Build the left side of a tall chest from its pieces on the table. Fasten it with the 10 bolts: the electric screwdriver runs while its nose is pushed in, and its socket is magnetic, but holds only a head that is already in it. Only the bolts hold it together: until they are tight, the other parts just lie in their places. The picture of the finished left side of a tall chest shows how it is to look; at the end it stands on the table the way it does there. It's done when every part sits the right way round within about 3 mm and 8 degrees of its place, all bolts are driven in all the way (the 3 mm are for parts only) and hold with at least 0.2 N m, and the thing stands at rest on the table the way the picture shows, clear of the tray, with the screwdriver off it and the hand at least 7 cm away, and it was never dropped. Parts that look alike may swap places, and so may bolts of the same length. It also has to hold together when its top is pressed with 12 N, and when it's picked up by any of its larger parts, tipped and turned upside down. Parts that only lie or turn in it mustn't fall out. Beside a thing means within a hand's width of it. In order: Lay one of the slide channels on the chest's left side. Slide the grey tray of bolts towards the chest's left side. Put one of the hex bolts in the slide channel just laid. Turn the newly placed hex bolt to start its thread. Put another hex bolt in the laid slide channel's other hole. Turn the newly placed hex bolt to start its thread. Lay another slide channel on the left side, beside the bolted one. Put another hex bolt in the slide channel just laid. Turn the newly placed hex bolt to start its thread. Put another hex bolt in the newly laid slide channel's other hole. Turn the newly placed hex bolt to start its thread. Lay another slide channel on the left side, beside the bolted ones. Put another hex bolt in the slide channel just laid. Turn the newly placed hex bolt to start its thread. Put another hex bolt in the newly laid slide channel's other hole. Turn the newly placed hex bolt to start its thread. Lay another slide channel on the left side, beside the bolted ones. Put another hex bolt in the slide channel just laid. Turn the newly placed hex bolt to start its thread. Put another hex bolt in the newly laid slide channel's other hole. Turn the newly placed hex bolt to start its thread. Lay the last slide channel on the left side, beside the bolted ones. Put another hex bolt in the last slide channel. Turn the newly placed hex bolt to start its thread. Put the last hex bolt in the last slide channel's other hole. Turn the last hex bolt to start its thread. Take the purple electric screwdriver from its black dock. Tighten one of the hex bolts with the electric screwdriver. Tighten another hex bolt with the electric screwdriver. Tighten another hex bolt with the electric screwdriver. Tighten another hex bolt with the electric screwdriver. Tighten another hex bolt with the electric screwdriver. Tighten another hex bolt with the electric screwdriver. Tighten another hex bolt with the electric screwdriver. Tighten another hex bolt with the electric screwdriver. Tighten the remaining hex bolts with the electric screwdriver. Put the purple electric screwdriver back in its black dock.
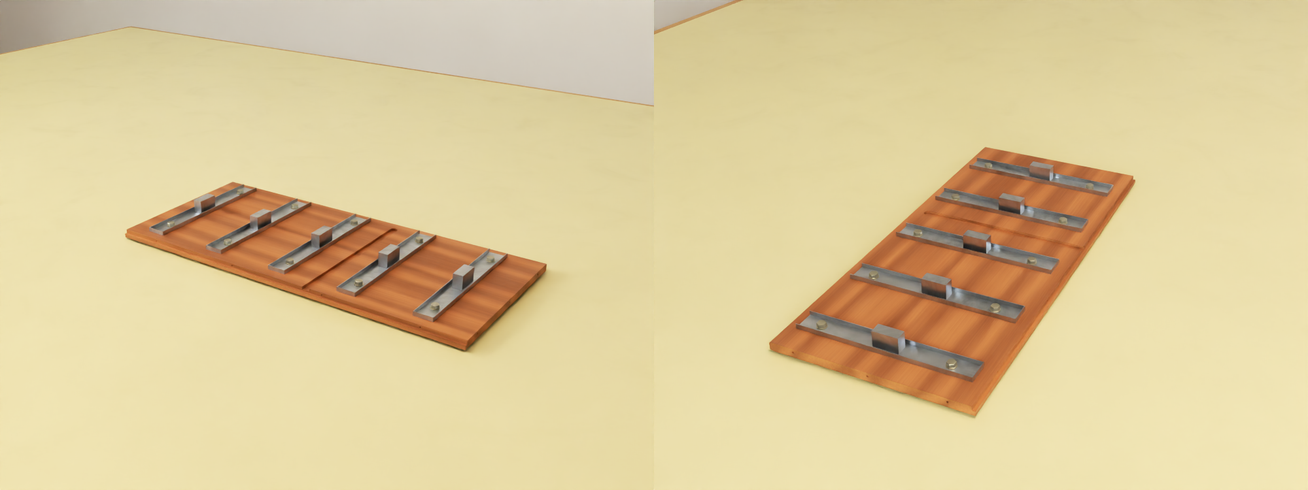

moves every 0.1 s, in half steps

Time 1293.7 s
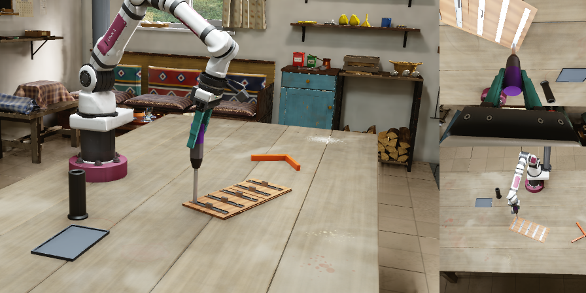C514 R485579565475596510461500408033

hold
R497508499
hold
R500508500
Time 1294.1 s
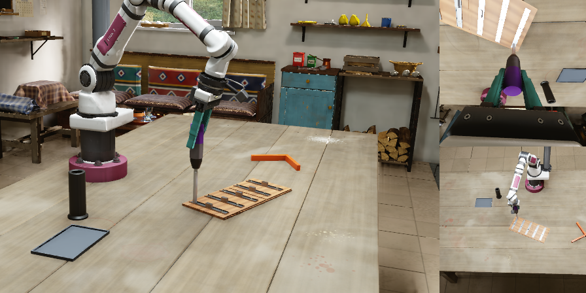C514 R485579565476596511461500408033

hold
hold
hold
R498508501
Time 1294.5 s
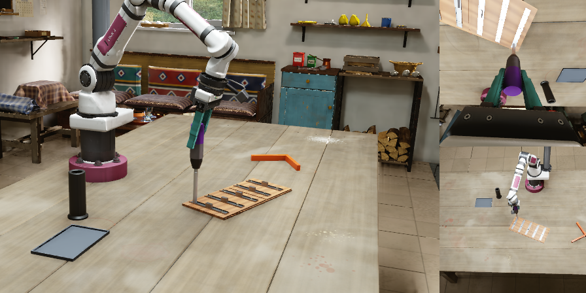C514 R485579565475596510461500408033

hold
R500510500
hold
R500508500
